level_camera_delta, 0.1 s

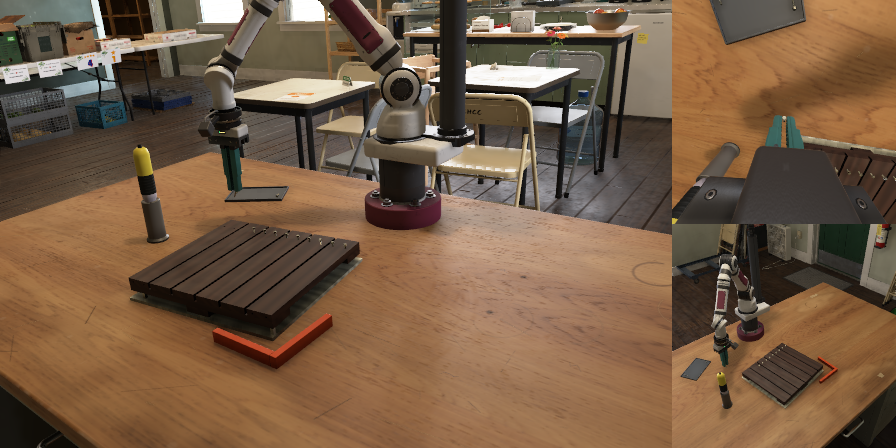R -255 413 1253, -2 100 4, 90 3 -43, 6. Camera 506, -3 38 92, 100 7 0

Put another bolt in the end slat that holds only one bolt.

R508498459517502492494
